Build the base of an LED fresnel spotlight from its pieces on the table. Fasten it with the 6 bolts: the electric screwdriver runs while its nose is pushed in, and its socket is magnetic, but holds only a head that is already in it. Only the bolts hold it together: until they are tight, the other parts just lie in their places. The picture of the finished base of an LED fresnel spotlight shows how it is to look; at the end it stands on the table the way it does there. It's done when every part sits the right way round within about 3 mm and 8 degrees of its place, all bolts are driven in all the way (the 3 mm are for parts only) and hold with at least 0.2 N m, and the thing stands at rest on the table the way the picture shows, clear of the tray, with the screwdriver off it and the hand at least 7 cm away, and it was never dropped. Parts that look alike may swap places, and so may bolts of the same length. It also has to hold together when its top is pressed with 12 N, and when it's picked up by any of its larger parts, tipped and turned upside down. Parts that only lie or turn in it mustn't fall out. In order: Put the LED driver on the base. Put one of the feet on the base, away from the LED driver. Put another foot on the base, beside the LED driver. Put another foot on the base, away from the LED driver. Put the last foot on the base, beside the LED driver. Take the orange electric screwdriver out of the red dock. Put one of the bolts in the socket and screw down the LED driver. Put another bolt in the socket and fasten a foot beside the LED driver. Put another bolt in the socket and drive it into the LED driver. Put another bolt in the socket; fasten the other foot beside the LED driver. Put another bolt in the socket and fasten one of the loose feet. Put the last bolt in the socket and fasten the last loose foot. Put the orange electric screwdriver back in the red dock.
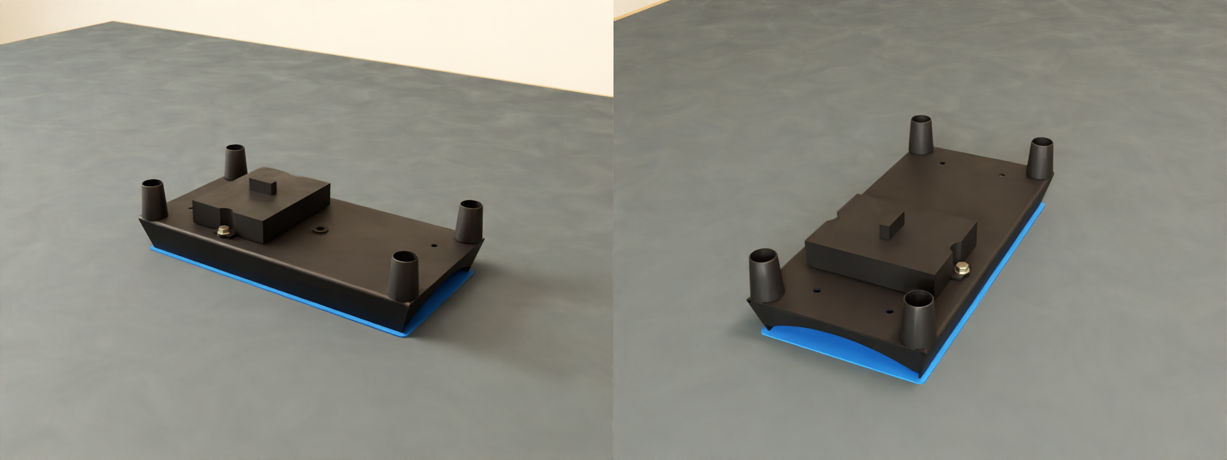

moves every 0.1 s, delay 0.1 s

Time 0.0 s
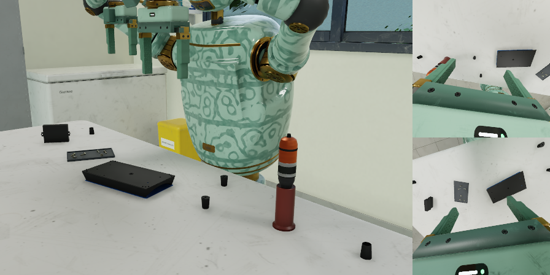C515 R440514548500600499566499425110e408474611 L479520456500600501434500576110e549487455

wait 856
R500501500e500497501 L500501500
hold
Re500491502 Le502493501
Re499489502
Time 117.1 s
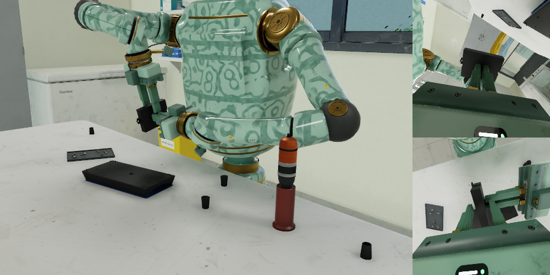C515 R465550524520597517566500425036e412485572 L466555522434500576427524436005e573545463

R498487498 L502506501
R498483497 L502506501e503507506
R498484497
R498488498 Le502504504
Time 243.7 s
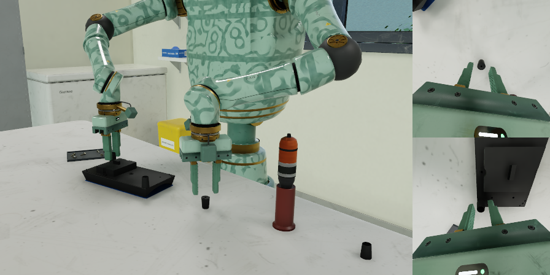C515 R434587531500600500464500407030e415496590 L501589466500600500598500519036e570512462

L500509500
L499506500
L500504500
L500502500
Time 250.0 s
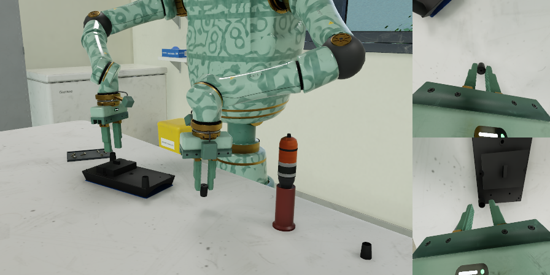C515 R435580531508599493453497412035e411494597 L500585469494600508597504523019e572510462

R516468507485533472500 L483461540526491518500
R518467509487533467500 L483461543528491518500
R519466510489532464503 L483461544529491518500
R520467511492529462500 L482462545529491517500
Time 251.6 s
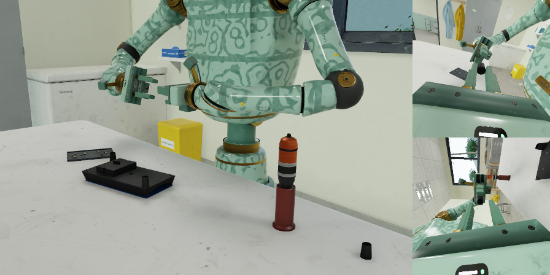C515 R464538536565501424480597483034e427518647 L472537529434501575575501566019e580530481

hold
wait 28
R502499498
R505499495499500499500
R508498493
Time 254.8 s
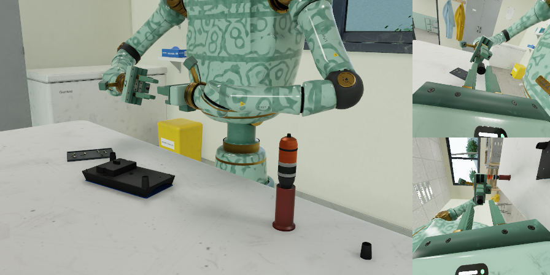C515 R464538536565501424480597483034e427519647 L472537529434501575575501566019e580530481

R509498492499500499500
R509497491
R509498490
R508499492
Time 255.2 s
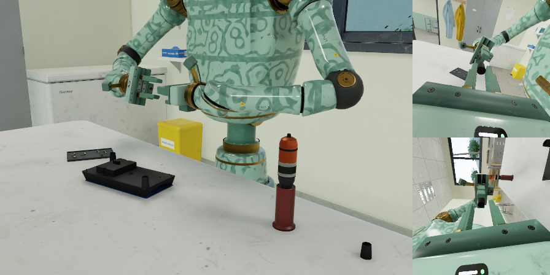C515 R468537532565498424481597482034e428521644 L472537529434501575575501566019e580530481

R506500494
R504500497
R503500499
hold
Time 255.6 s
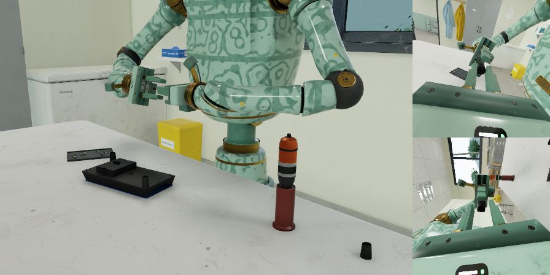C515 R470537529565498424481597482034e428523641 L472537529434501575575501566019e580530481

hold
R500499500500500500466
hold
hold
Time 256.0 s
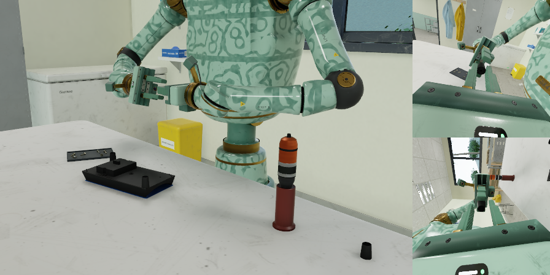C515 R471537529565498424481597482023e428523641 L472537529434501575575501566019e580530481

hold
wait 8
L500500500500500500515
hold
hold
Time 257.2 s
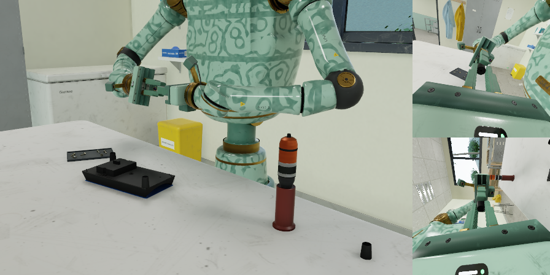C515 R471537529565499424481597482016e428523641 L472537529434500575575501566020e580530481

hold
hold
hold
hold
hold
hold
R500500500
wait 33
R499500502499500501500 L502500499
R497500504498498502500 L503499497
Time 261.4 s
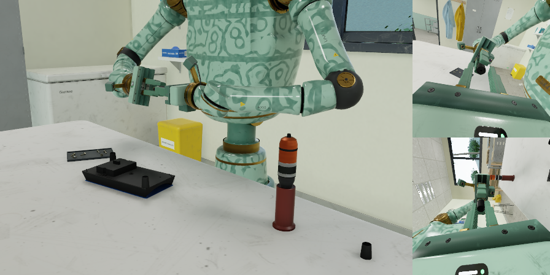C515 R471537529565498424481597482016e428523641 L472537529434500575575501566034e580530481

R496503504495494505500 L507499493
R496507502491488510500 L510498488
R499511498487483515500 L510494482499500498500e510486488
R503513493484479518500 L507488477497500496500
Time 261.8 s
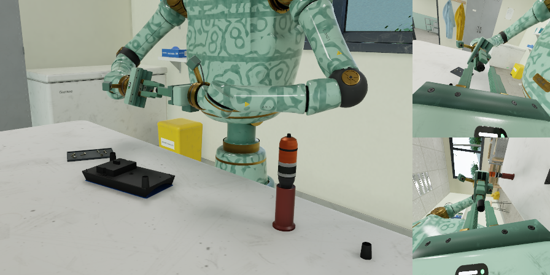C515 R469539530572498430476593473016e427523638 L474537526434501575575500566034e582529481

R506515489482479519500 L505481472495500494500
R507515487481480520500 L503475466493500492500
R508515486481481521500 L505475461492500490500
R507516485481482522500 L510478458492499490504
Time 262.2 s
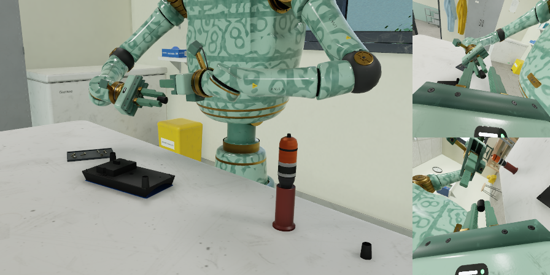C515 R471545526589506455465573442016e425523621 L477529514434512574575498566034e585518470

R507517484481484523500 L515482455492499490500
R507516484481485523500 L519485455492500490497
R507517484481487524500 L521489455492500490500
R506518484482489526500 L522493455492500490500e511469492
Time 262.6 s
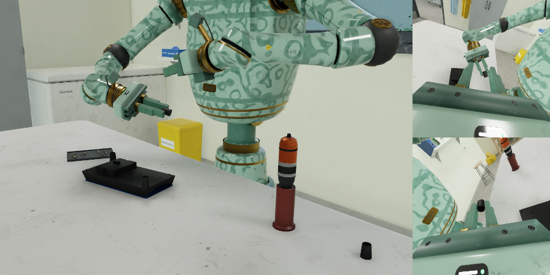C515 R474552519593526473464541416016e424519604 L482521495437531571573495568035e589502462

R505518484483491527500 L524496455491499490500
R504517483485492528500 L527499455491499490500
R503518483488493530500 L529503456492499490500
R502519483491494532500 L531507456492499490504
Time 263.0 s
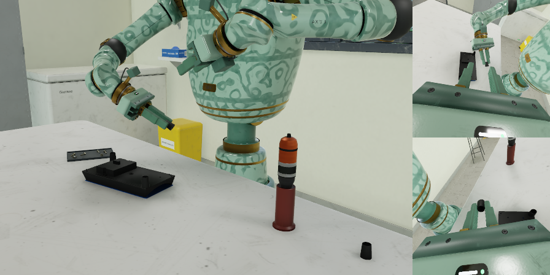C515 R477559512580555477469505405016e423514595 L493519475441548565572494569035e594490460

R501519484494495533500 L533510457491499490500
R499518485498496534500 L534511459491499489497
R498518486504496534500 L535513460491499489500
R498519489509497533500 L535517463491499490500
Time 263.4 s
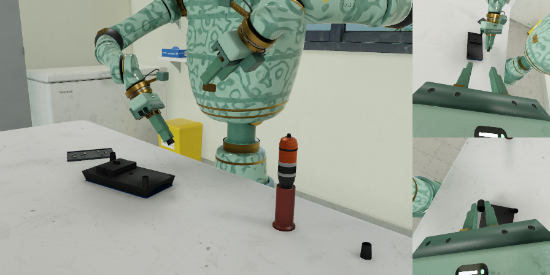C515 R477568505548584476480484403016e423506583 L506523456448564557569492572039e597484460

R497520493512497531500 L536520464491499490500
R497519496513498526500 L537520466491499490500
R498515498511499518500 L538521466491499489500
R499509500506499509500 L538523467491499489500
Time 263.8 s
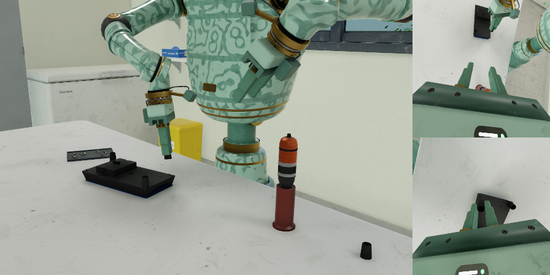C515 R476576501509599493490494401016e436496563 L521530440457577547566492574036e599482461

R499505502503500503500 L538527469491499490500
L537530473491499490500
R501500501500500500500 L538533474490498490500
L537534475490498490500
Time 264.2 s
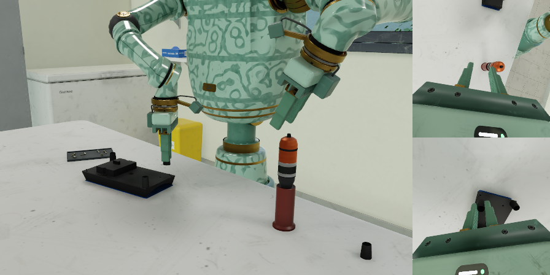C515 R476579501500600499490499400016e441496559 L537540427468588536564492577036e600482461

L537535478490498490500
L537537481490498490500
L537538485490499490500
L536539489490499490500
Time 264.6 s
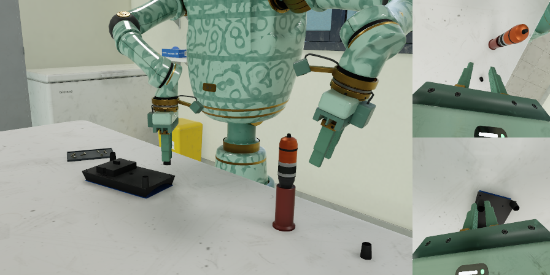C515 R476579501500600499491499400016e441496559 L553555417480595522560494580036e602483462

L535541493490498490500
L533544497490498491500
L528542501491499492500
L522538503492499493500
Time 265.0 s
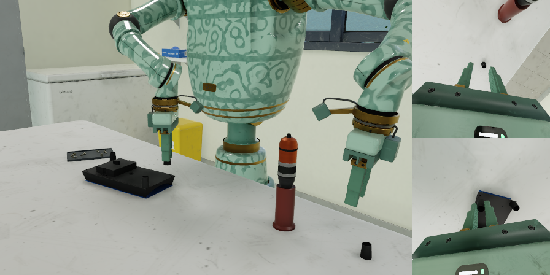C515 R476579501500600499491499400016e441496559 L568571413493599508557497582036e604485464

L515529503494499495500
L507519502
L502510502
hold
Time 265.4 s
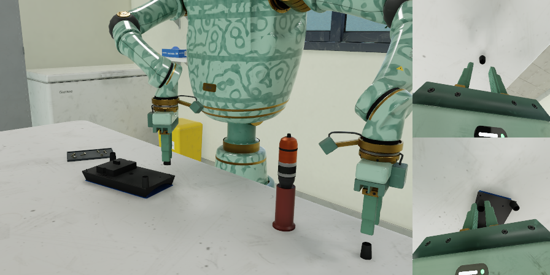C515 R476579501500600499491499400016e441496559 L574583413500600500556500583036e604488465

hold
hold
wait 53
R501502500501500500500
R503505500501500499500
